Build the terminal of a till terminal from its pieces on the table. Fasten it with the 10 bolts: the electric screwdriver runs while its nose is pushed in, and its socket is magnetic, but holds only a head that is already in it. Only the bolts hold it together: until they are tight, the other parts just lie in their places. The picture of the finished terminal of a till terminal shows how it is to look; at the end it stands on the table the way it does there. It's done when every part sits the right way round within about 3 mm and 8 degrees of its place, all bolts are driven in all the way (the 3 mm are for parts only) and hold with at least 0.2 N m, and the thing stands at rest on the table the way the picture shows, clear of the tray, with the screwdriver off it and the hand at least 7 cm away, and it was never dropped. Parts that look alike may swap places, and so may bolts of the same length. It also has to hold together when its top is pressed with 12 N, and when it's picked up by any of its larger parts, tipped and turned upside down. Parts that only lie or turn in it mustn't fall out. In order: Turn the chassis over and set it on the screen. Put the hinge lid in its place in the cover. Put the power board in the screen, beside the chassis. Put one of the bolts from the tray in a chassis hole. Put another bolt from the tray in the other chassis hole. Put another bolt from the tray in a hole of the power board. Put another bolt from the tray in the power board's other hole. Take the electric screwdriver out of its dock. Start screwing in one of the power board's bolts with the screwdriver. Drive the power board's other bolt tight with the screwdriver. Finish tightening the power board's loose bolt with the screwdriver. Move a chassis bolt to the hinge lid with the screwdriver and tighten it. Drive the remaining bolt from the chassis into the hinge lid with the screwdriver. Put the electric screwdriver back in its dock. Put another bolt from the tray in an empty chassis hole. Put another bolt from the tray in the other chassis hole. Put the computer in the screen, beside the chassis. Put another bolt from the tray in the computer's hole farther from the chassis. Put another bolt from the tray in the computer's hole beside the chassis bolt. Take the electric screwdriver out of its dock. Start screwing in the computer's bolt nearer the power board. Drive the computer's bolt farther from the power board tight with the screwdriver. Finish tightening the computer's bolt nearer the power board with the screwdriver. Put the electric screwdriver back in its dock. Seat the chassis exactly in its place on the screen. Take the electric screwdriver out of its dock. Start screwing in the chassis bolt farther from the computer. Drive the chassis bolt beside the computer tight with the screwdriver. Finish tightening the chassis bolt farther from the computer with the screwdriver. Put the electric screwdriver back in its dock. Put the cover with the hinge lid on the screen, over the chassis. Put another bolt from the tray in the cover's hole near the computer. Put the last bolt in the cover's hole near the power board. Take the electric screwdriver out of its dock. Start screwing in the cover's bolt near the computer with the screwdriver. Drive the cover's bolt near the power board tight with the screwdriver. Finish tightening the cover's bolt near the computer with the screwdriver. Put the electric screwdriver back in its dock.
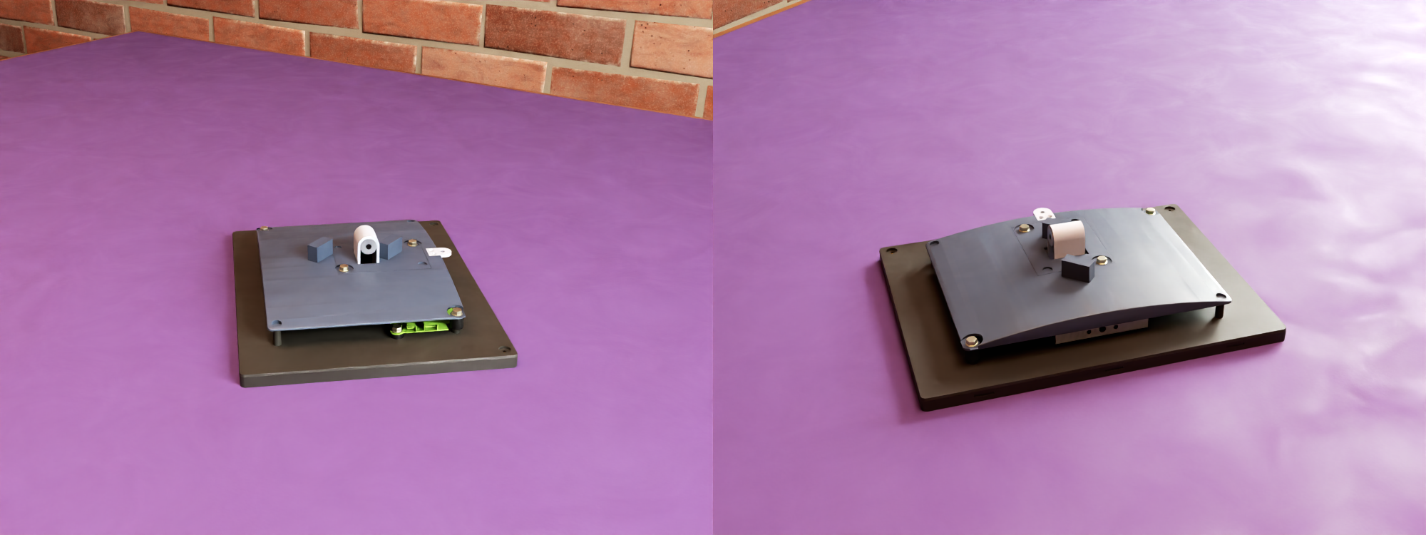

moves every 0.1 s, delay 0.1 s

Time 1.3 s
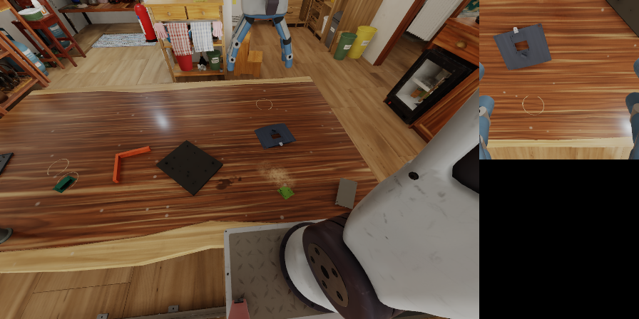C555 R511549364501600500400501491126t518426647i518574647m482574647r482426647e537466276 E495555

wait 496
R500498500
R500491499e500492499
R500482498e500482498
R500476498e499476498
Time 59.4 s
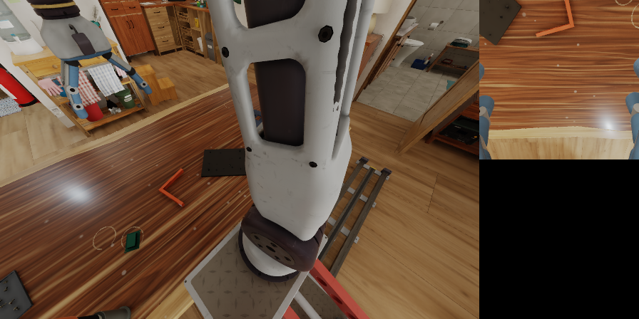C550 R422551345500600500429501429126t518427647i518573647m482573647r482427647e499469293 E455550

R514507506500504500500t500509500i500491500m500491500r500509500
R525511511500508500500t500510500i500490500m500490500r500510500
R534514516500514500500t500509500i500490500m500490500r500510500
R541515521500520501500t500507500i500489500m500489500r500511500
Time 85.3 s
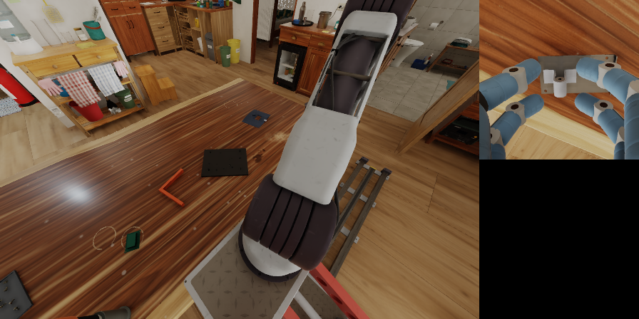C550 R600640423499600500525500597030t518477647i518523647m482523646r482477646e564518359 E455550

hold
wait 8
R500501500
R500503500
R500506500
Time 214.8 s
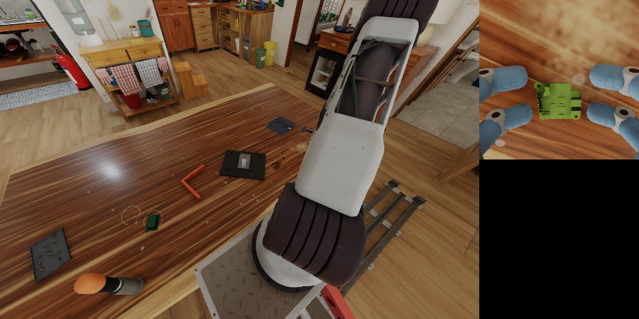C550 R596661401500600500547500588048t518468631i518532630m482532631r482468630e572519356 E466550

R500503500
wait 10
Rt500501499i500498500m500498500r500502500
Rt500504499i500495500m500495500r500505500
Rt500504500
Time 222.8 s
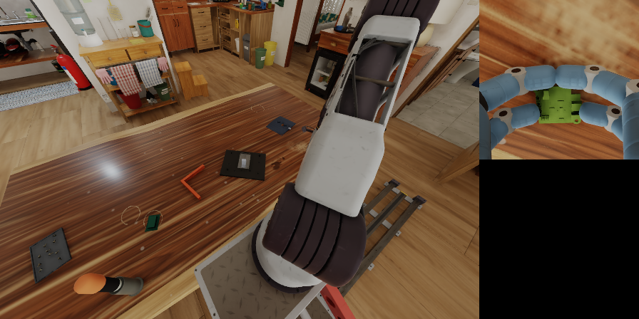C550 R596660401500600500547500588000t518491630i518504630m482525630r482475630e571518355 E466550

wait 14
R500497500
R499493500
R499488500
R499485500
R500486500
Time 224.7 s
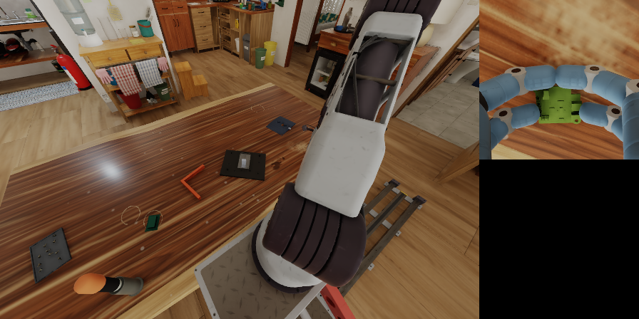C550 R596656401500600501547499588000t518491630i518504630m482525630r482475630e570515354 E466550

R501489500499500500500
hold
hold
hold
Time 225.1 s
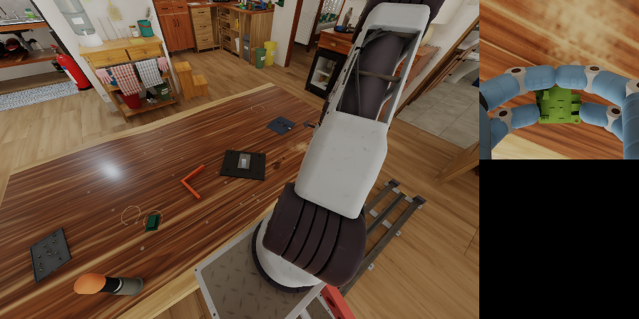C550 R596653401500600500547500588000t518491630i518504630m482525630r482475630e570513353 E466550

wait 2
B500501500
B500508500
B500519500
R499499499 B500533501
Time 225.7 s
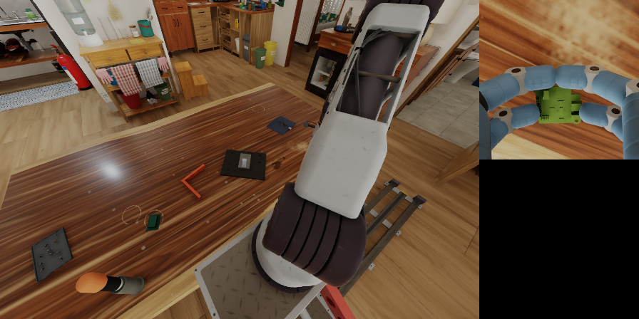C550 R596653401500600500547500588000t518491630i518504630m482525630r482475630e570514353 E466550

B501544501
B501553501
B500560501
B500565501
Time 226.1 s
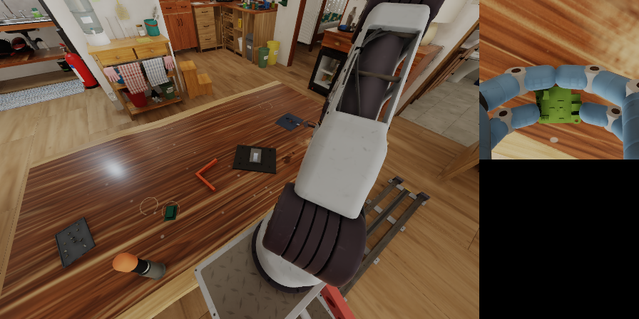C550 R596653401500600500547500588000t518491630i518504630m482525630r482475630e572513354 E466550

B501567501
B501567501
B501564501
B501559501
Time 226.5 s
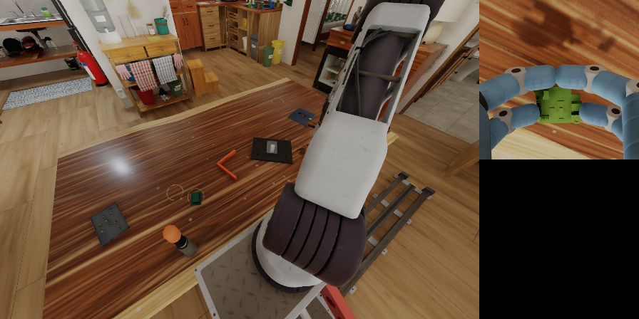C550 R596652401500600500547500588000t518491630i518504630m482525630r482475630e570513353 E466550

B501552501
B501543501
B500531501
B500519500
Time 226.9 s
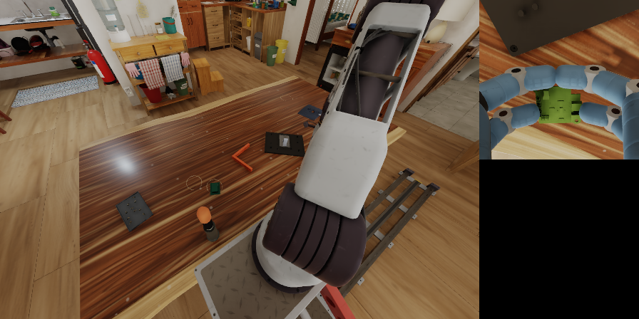C550 R596653401500600500547500588000t518491630i518504630m482525630r482475630e571513354 E466550

hold
hold
hold
hold
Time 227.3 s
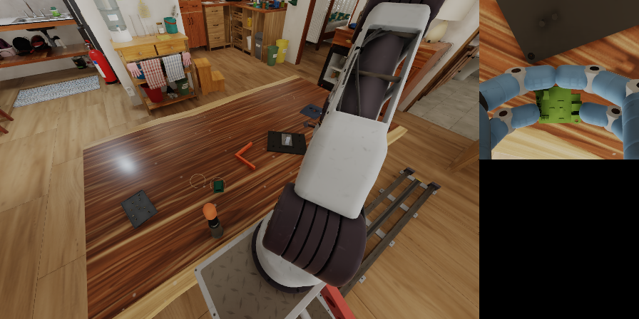C550 R596653401500600500547500588000t518491630i518504630m482525630r482475630e570513353 E466550

hold
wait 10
R500499500
R500495500
R498490501
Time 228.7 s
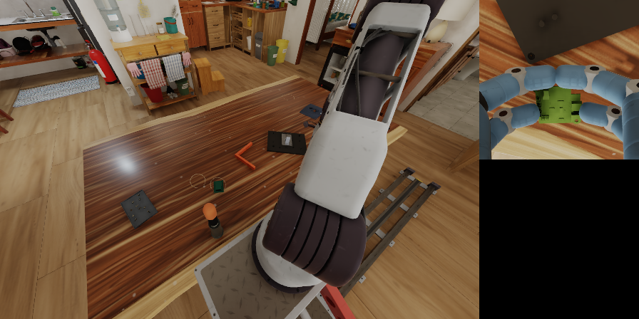C550 R596652401500600500547500588000t518491630i518504630m482525630r482475630e570513352 E466550

R494486502500499500500
R489485503500497500500
R484487503500492500500
R481490505500486500500
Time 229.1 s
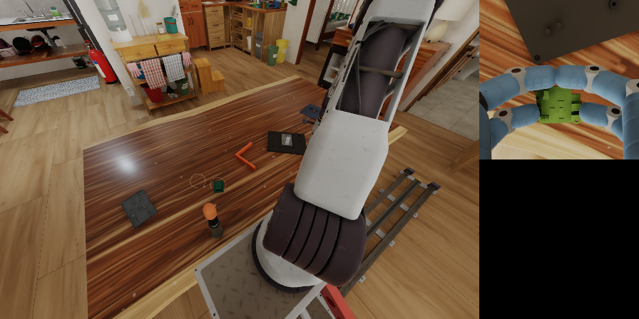C550 R593647402500600500544500590000t518491630i518504630m482525630r482475630e567510351 E466550

R479493505500480500500
R478495503500475500500
R477497502500471500500
R477498503500469500500
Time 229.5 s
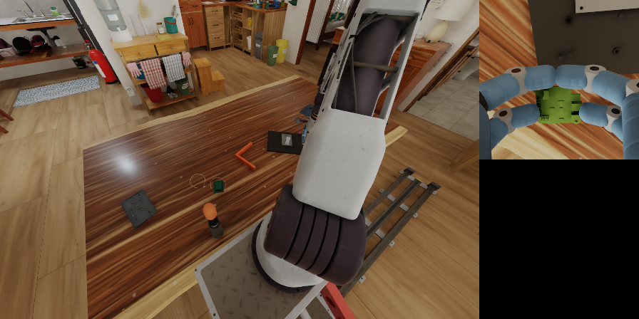C550 R583644403501600500509500600000t518491630i518504630m482525630r482475630e560506351 E466550

R477500502500469500500
R478500501500469501500
R480500501500469501500
R481499502500469500500
